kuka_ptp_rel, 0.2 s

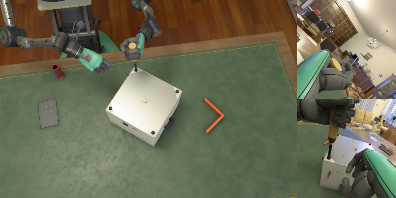R joints 65 4 -54 88 52 -62 28, 502 206 251, -10 44 -89, 73 64 23, 2, tips 18 34 106, 18 60 108, 6 43 74, -10 40 66, -22 39 60. L joints 13 38 17 111 105 -43 38, 531 268 386, 25 -96 10, -96 -26 -13, 0, tips 36 -63 102, 20 -36 70, 5 -34 70, -9 -33 63, -22 -32 60. Torso joints 243. Base. Camera 1095 311 1296, -36 5 -93, 14 99 0

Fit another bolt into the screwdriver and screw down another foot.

R: PTP_REL {A1 0.01, A2 -0.08, A3 -0.10, A4 0.10, A5 -0.18, A6 -0.05, A7 0.18}
R: GRIP(1.9)
L: PTP_REL {A1 0.07, A2 0.06, A3 0.53, A4 0.12, A5 -0.03, A6 -0.41, A7 0.43}
